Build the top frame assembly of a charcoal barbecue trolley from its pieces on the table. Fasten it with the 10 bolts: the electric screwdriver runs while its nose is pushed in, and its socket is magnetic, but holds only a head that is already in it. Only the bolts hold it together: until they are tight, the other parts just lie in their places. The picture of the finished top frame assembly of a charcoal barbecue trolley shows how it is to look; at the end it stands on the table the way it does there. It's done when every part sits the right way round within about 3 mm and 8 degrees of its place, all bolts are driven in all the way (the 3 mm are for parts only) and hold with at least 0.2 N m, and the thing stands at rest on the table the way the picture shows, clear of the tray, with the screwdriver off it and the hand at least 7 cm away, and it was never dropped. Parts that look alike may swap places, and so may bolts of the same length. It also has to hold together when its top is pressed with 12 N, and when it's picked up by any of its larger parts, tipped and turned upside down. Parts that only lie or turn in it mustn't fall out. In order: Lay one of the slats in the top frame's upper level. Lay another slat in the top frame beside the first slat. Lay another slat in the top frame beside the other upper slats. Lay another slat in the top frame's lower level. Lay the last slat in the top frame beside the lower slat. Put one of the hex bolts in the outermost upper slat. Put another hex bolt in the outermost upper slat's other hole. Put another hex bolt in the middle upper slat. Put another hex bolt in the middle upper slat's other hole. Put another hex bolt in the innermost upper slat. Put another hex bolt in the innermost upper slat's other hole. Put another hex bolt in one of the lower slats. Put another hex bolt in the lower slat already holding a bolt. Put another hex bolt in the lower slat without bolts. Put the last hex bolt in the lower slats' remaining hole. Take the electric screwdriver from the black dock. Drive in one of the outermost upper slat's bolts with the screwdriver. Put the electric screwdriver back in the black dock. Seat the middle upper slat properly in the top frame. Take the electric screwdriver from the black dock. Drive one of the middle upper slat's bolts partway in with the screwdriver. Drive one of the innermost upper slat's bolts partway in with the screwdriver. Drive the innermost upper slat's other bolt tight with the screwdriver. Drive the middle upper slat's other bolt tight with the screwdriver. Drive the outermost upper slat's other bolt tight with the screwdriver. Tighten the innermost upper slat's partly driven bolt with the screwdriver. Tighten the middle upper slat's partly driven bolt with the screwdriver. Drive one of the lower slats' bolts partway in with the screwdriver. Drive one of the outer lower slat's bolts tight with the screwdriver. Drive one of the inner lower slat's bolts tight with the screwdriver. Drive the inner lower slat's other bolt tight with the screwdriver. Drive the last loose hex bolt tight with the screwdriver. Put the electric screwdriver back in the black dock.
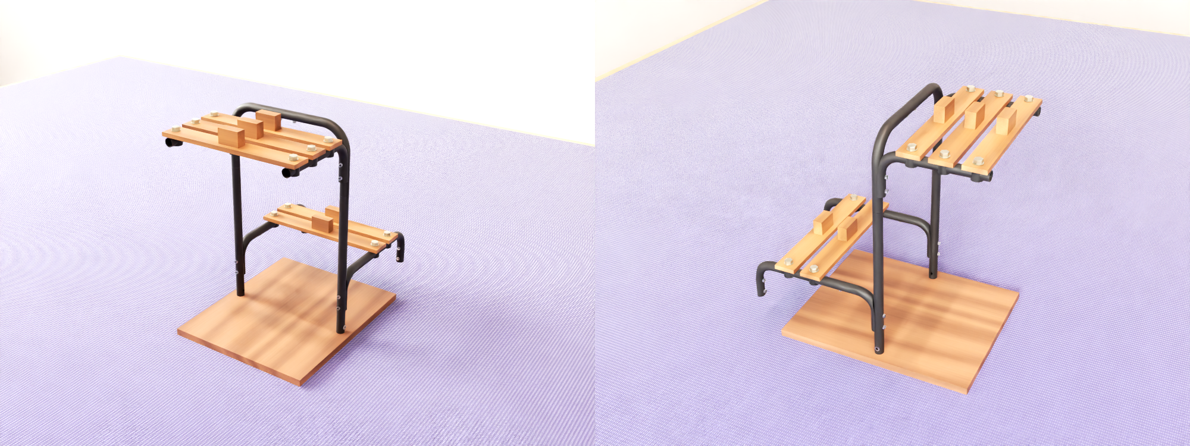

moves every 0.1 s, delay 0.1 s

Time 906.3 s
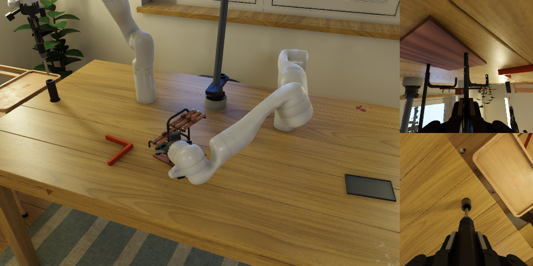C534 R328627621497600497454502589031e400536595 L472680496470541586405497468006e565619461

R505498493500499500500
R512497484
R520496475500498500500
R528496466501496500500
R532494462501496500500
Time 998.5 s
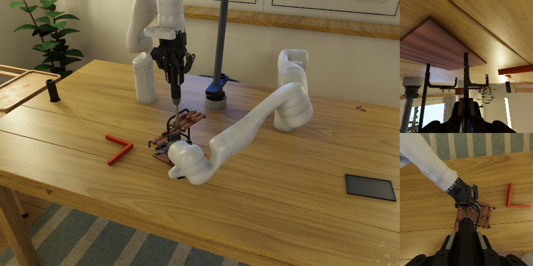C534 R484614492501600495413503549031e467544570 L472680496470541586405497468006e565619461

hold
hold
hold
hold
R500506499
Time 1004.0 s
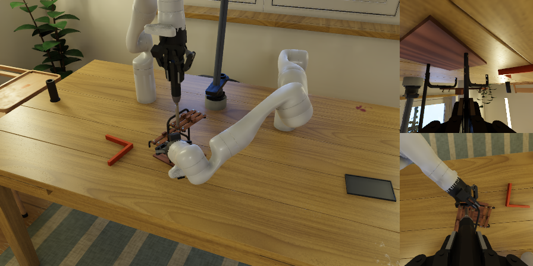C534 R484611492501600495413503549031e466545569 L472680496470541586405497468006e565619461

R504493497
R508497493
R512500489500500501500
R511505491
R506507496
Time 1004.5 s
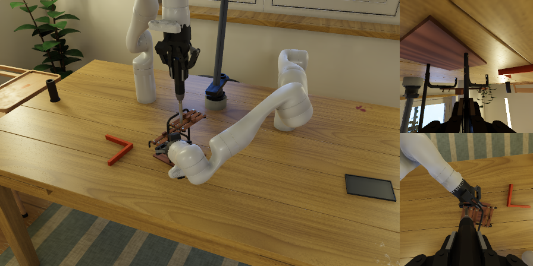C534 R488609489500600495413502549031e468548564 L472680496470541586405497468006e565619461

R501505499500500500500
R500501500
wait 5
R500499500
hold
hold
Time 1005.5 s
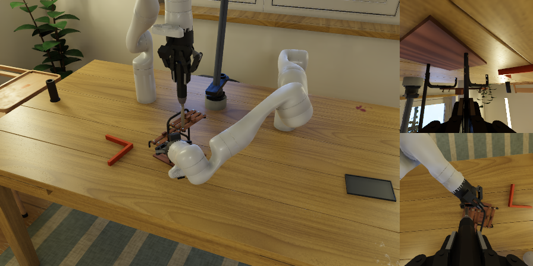C534 R489611489500600496413502549031e469550563 L472680496470541586405497468006e565619461

hold
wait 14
R500500500
R500502500
R501503500500500501500
hold
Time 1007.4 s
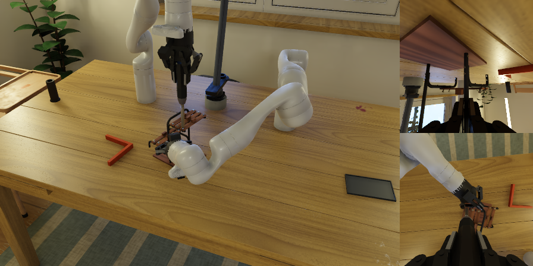C534 R489612489500600496413502549031e469550563 L472680496470541586405497468006e565619461

hold
hold
hold
R500500500
hold
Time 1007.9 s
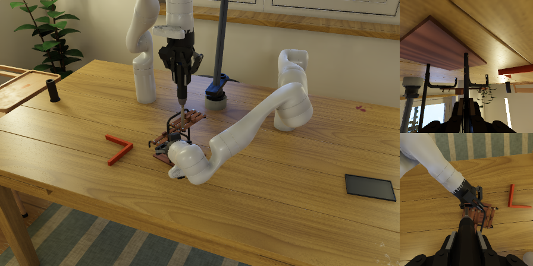C534 R489612489499600496413501549031e470550563 L472680496470541586405497468006e565619461

hold
hold
hold
hold
hold
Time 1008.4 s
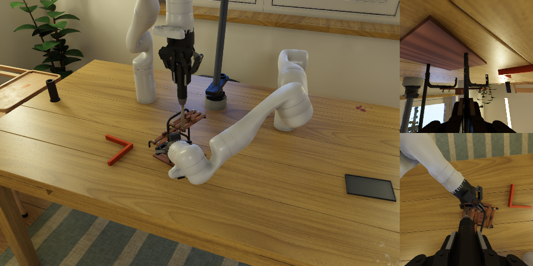C534 R489612489499600496413501549031e470550563 L472680496470541586405497468006e565619461

hold
hold
hold
hold
hold
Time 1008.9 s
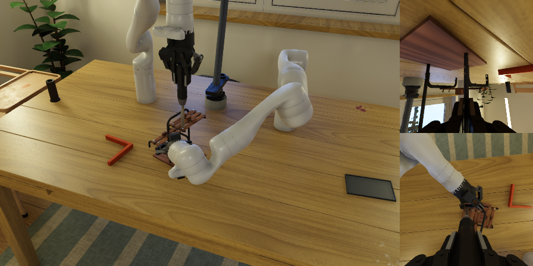C534 R489613489499600496413501549031e470550563 L472680496470541586405497468006e565619461

hold
hold
hold
hold
hold
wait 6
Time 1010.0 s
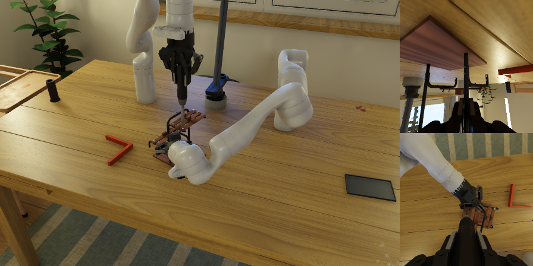C534 R489613489499600496413501549031e470550563 L472680496470541586405497468006e565619461

hold
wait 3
R499500500
R498503500500500499500
R498505500
R499508500
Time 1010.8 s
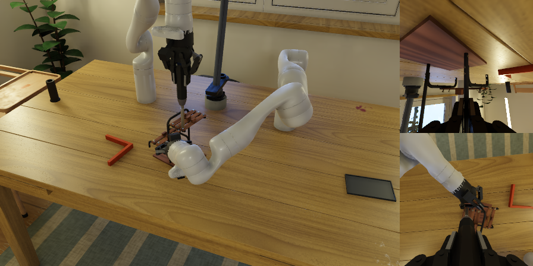C534 R489613489500600496413502549031e469549564 L472680496470541586405497468006e565619461

R501508500
hold
hold
hold
hold
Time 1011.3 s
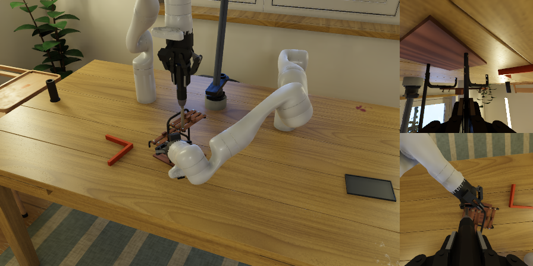C534 R489613489500600495413502549031e469549564 L472680496470541586405497468006e565619461

hold
hold
hold
R500504500
R500500500
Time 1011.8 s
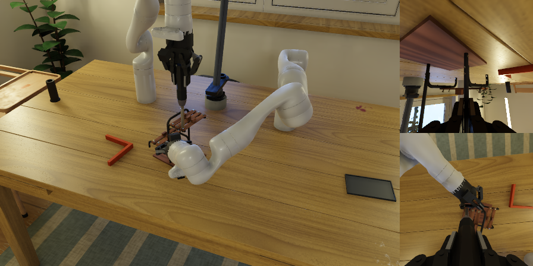C534 R489613489500600495413502549031e469549564 L472680496470541586405497468006e565619461

R500499500
hold
hold
hold
hold
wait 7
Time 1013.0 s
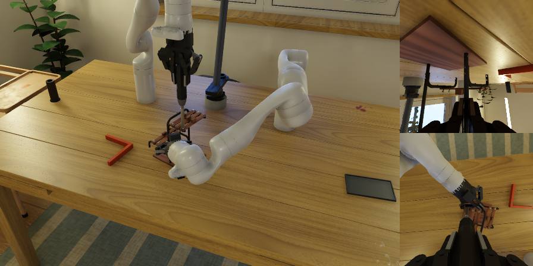C534 R489613489500600496413502549031e469549564 L472680496470541586405497468006e565619461

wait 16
R500502500
R500503500
R500506500
R500508500
R501508500
hold
hold
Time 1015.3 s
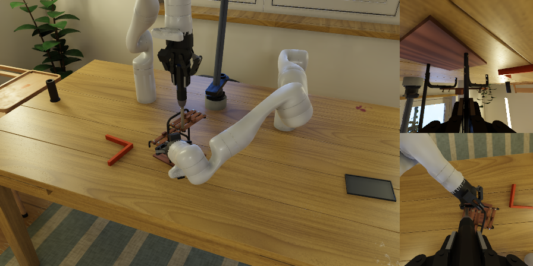C534 R489614489500600495413502549031e469549564 L472680496470541586405497468006e565619461

R500506499
hold
hold
hold
hold
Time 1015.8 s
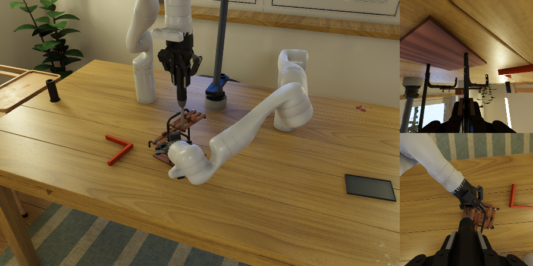C534 R489614489500600496413502549031e469549564 L472680496470541586405497468006e565619461

hold
hold
R500506500
hold
hold
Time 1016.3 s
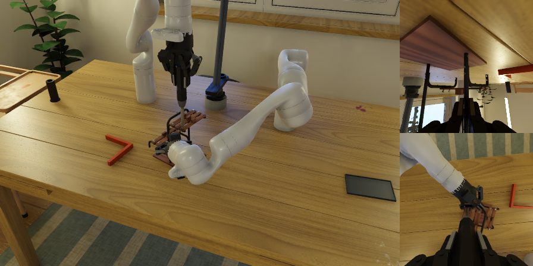C534 R489614489500600495413502549031e469549564 L472680496470541586405497468006e565619461

hold
hold
hold
R500506499
hold
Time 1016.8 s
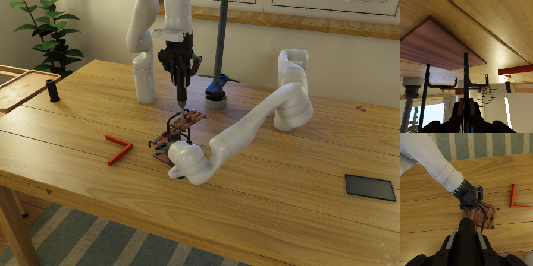C534 R489614489500600495413502549031e469549564 L472680496470541586405497468006e565619461

hold
R500506500
hold
hold
hold
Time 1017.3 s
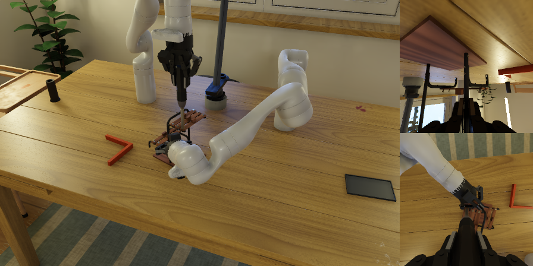C534 R489614489500600495413502549031e469549564 L472680496470541586405497468006e565619461

R500506499
hold
hold
R500504500
R500502500
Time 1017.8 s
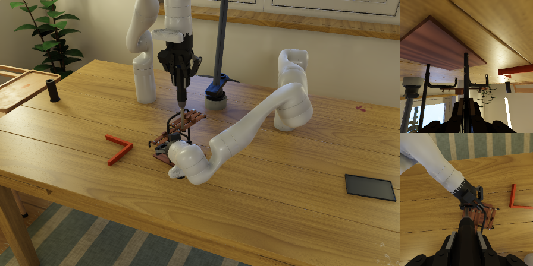C534 R489615489500600496413502549031e469549564 L472680496470541586405497468006e565619461

R500500500
R501500500
R501500500
hold
R500501500
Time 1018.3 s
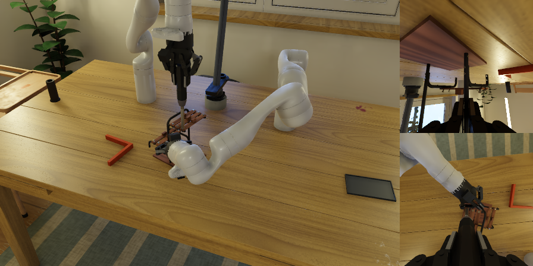C534 R489614489500600496413502549031e469549564 L472680496470541586405497468006e565619461

hold
hold
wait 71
R500500500
R500497500
R500493500
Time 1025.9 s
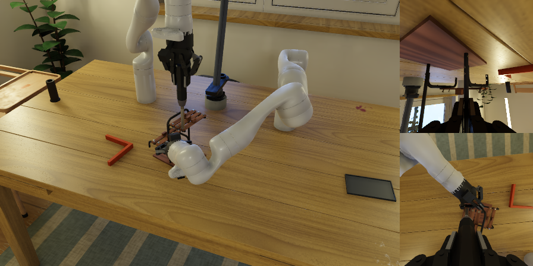C534 R489614489500600496413502549031e469549564 L472680496470541586405497468006e565619461

R500488500
R500485501
R501490504
R502495510
R506495522
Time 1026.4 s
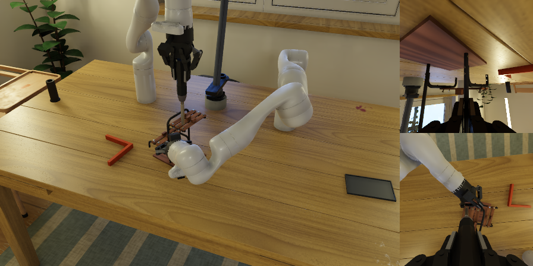C534 R489610489500600496413502549031e469550563 L472680496470541586405497468006e565619461

R510496533
R514498542
R514498545
R512499541
R509501532
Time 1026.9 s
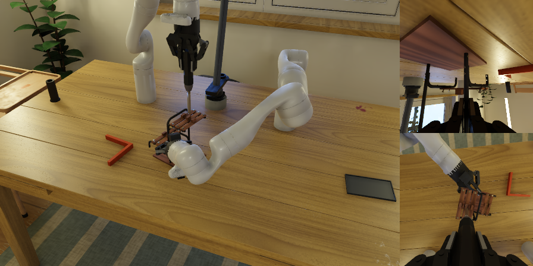C534 R494609507500600495413502549031e468539582 L472680496470541586405497468006e565619461

R505505518e500494516
R502507508
R500505502
hold
hold
